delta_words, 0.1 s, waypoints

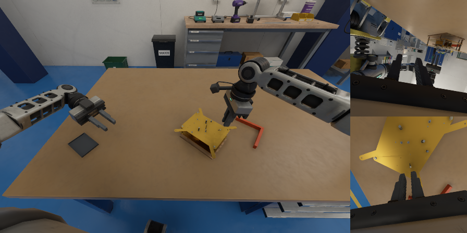R 198 373 345, -9 100 0, 0 0 100, 12. L -248 366 325, 82 32 -47, 50 0 87, 28. Base. Head 14 45. Camera 505, 0 71 71, 100 0 0

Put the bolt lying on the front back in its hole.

R left 6 down 2 away 6 ccw 2 L left 1 tipaway 0 B500500500 E497500
